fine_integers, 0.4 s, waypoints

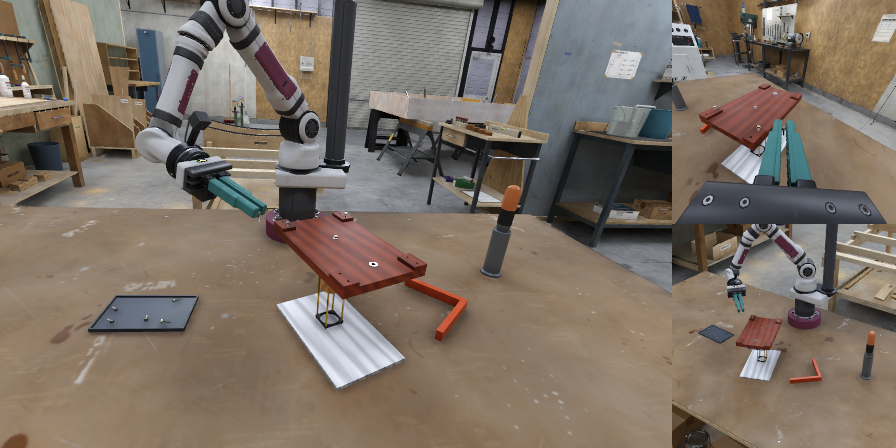R 384 -88 212, 63 73 -27, 76 -65 -1, 6. Camera 910 -54 407, -91 16 -38, 15 99 7
38391,-8834,21160,-19673,-8921,-14933,598

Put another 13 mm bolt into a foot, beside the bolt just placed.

38108,-8568,21111,-19482,-8917,-14904,0
